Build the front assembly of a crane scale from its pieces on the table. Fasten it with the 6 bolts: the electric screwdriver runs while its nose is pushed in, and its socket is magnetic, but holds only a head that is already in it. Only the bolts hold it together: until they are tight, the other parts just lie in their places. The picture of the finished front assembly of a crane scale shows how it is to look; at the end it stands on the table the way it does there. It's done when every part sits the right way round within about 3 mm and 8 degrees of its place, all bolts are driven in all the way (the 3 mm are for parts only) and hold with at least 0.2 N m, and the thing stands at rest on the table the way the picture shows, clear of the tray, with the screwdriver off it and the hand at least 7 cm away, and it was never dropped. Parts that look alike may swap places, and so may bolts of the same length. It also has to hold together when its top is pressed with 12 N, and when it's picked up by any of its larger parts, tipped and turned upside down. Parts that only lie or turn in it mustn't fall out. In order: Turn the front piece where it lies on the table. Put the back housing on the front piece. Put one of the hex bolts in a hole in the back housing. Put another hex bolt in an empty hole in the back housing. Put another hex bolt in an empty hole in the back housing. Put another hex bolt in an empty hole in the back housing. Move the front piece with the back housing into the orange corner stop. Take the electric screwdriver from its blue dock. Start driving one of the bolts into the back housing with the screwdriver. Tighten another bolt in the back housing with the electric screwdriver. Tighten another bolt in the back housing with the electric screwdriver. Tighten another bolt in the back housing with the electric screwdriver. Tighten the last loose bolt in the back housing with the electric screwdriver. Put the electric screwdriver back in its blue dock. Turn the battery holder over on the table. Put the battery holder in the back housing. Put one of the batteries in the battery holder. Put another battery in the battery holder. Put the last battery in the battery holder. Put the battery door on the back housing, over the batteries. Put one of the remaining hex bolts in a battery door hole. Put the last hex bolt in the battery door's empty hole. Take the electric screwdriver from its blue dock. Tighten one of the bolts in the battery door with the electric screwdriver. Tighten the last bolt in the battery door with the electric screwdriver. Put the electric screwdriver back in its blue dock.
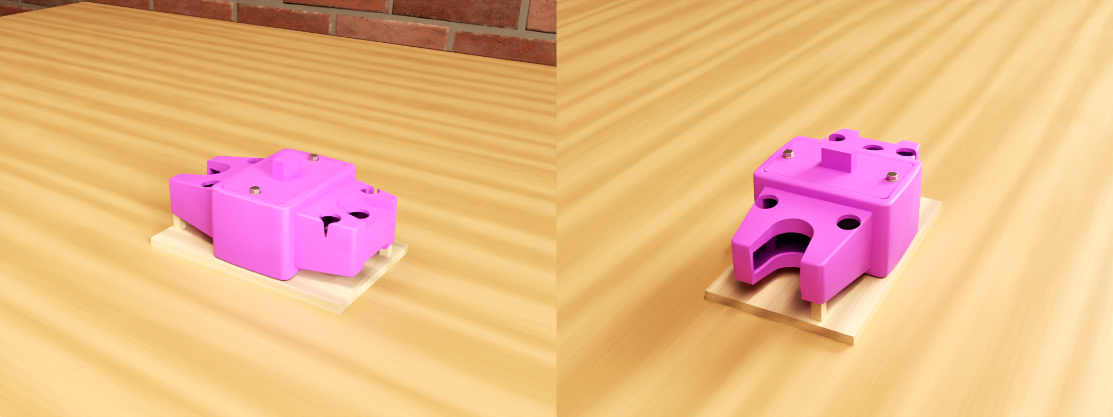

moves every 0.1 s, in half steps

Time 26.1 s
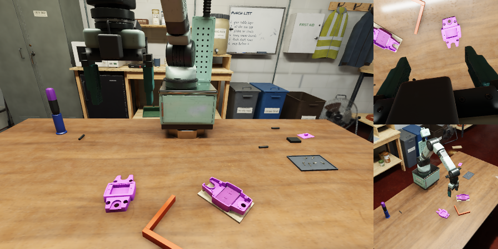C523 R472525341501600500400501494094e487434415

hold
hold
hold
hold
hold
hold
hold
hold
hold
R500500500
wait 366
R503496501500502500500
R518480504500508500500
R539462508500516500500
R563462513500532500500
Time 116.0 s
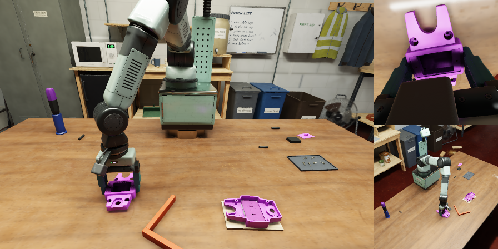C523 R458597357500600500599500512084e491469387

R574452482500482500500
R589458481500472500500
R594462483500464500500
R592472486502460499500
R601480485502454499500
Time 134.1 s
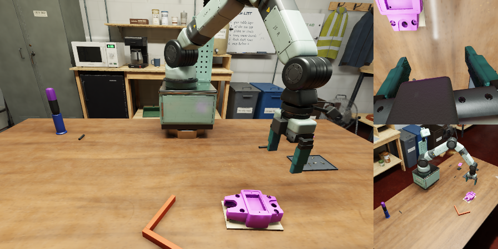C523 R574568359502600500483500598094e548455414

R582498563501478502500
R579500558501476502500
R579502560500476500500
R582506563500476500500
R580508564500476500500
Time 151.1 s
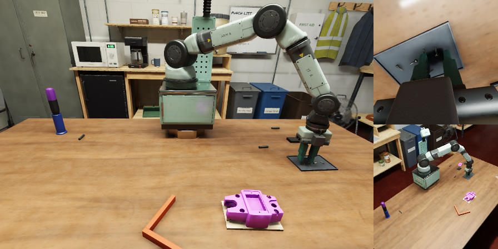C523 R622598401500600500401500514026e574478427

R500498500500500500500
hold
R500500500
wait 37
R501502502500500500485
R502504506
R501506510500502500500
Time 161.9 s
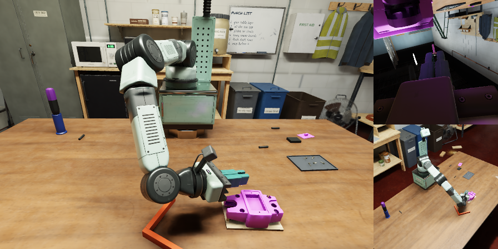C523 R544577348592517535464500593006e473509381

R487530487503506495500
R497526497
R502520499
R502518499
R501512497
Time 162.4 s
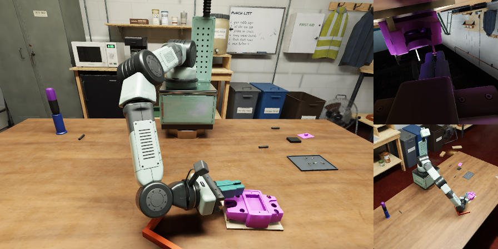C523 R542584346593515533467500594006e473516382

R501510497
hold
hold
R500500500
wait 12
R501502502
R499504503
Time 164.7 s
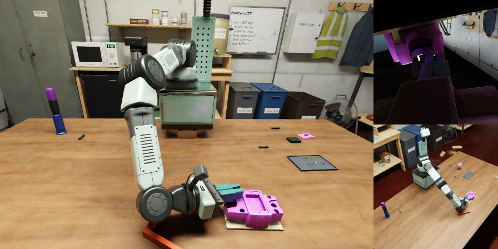C523 R542586346593515533466500594006e474519382

R500504500
hold
hold
R500502500500500500500
hold
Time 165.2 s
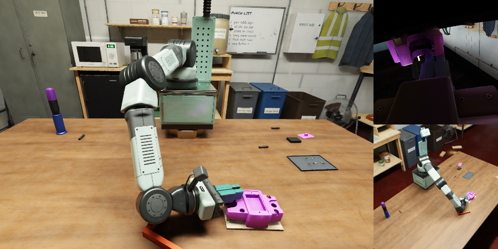C523 R542587346593514533466500594006e474520382

hold
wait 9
R501502502500500500514
R501502502500500500506
hold
hold
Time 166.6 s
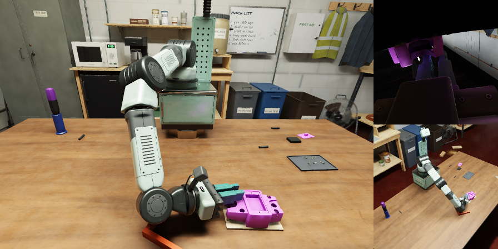C523 R542587346593514533466500594012e474520382

hold
hold
hold
hold
R497498499
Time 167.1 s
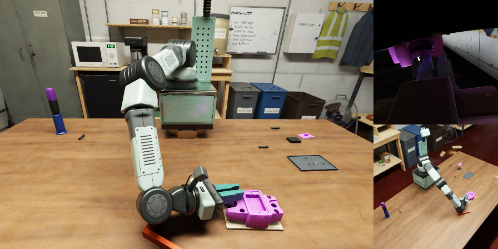C523 R542587346593514533466500594012e474520382

R497490499
R494480500
R484470497
R472466491500500500514
R459472484
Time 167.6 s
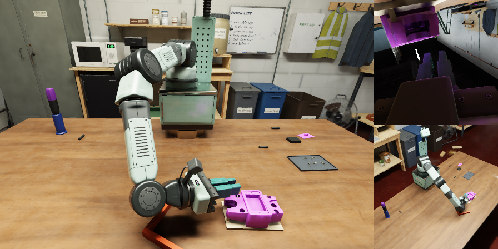C523 R539581345593514533466500594012e472515382

R454480482
R471492489
hold
hold
hold
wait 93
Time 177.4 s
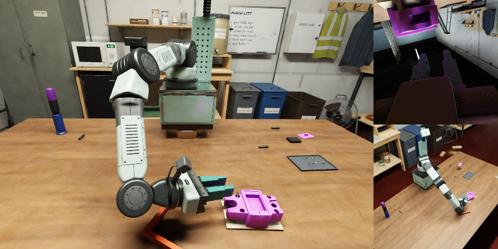C523 R533579343593514533466500594026e470515383

R503502503
R514510510
R524520515
R531524517
R528522514
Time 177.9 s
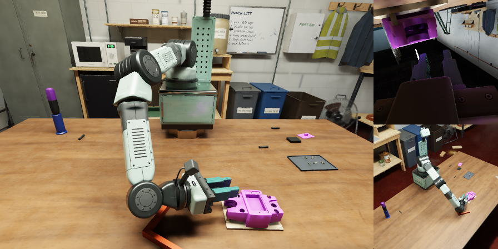C523 R537582346593514533466500594026e471516382

R523516511
R517510507
R516506505
R515504506
R510502505
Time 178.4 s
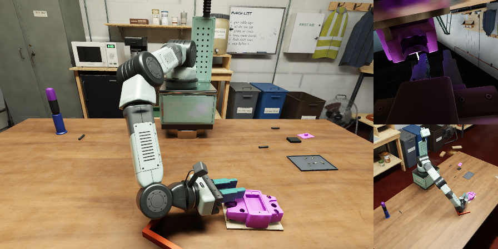C523 R542585348593514533466500594026e473517382

hold
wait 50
R500500500500500500486
hold
hold
hold
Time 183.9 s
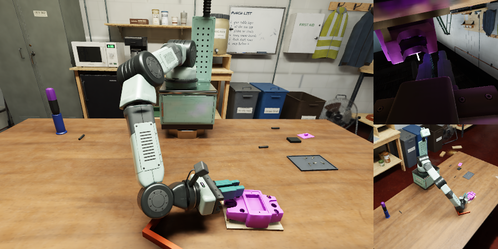C523 R543585348593514533466500594012e473517382

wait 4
R500502500
R500504500
R500506500
R500506500
R498506501
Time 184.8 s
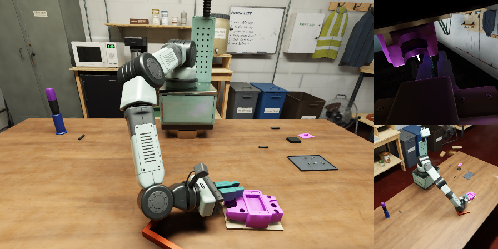C523 R543586348593514533466500594012e473518382

R498504501
R498504501
hold
hold
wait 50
R501500497
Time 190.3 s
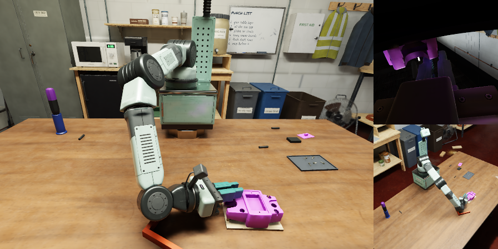C523 R542587348593514533466500594012e473519382

hold
R503498497
R501498497
R501498497
R501498496
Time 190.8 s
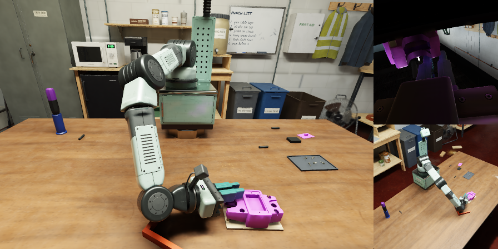C523 R543587347593514533466500594012e474519382

R501496496
hold
R499498496
hold
R500502500
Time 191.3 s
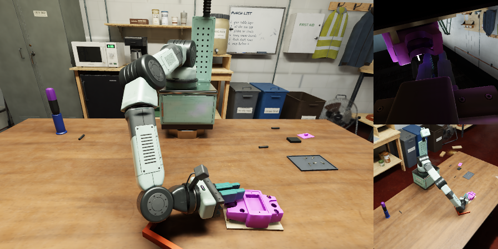C523 R543586346593514533466500594012e474519382

hold
R500502500
hold
hold
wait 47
R498496501
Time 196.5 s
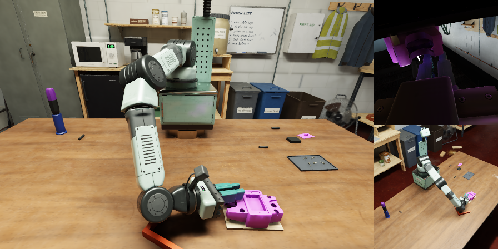C523 R543586347593514533466500594012e474519382

R498488501
R491480497
R480472492
R468472487500500500514
R457476485
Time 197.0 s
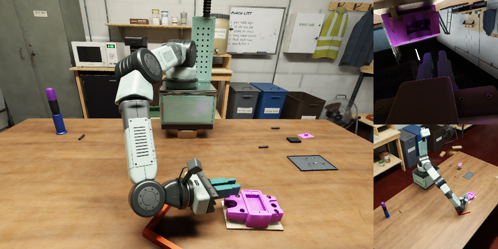C523 R538580345593514533466500594012e472515382

R460486486
R477494493
hold
hold
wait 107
R504492507499494503500
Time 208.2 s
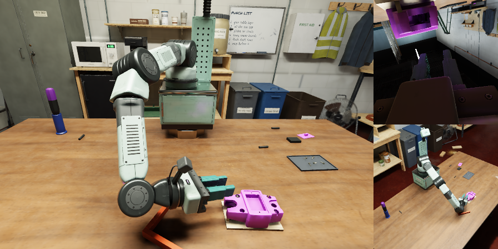C523 R533579343593514533466500594026e470515383

R516474522497484505500
R533464542496470508500
R547470564492450513500
R553482577489434516500
R549490578485428518500
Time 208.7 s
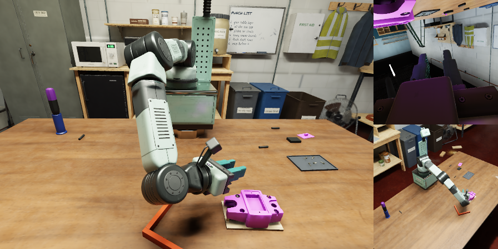C523 R541573354579523557442501581026e482504379

R541496573484428516500
R539500567481428513500
R541502560480428509500e602482504
R541504552479428507500
R538506544477428506500
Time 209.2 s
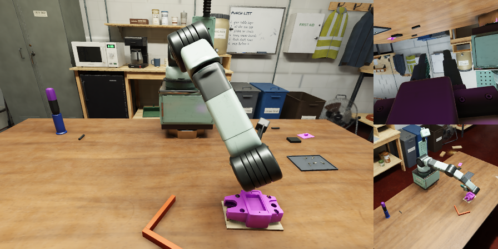C523 R554573374520544587402501522026e510498379

R534506539477428501500
R536506539478428499500
R540506537478428497500
R542506532478430492500
R544506525480428490500
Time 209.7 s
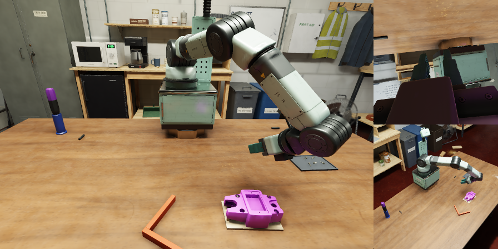C523 R564575384467562571409501458026e535491387

R545508521481430487500
R545510521482428485500
R544512519484428482500e549468540
R550512517487430481500
R556512515489428480500
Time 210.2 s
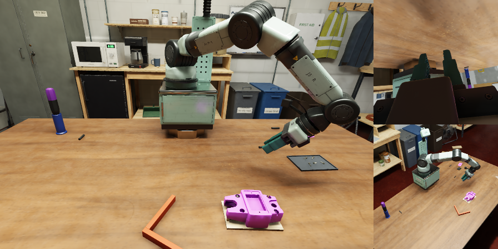C523 R576578389444577530455501411026e550483398

R557510513493430479500
R563510511496428476500
R566512508498428475500
R568512507501430477500
R571510510503428478500
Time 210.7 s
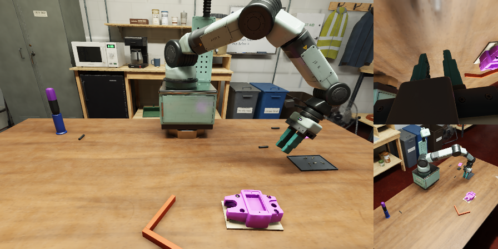C523 R590580391452588495512501401026e557476407

R571512510508428478500e504492507
R572514514510430480500
R571516512513430481500
R572514514515430482500
R576514513518430484500
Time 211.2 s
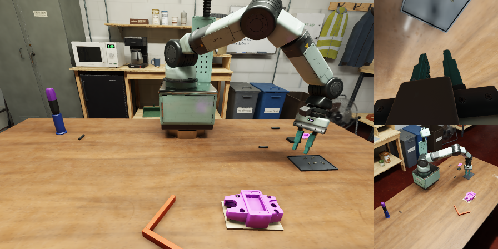C523 R611584395481596480575501434026e558477408

R578518514519430487500
R582522517520430489500
R584528516520430491500
R581532515521434495500e520586496
R568536513518442498500
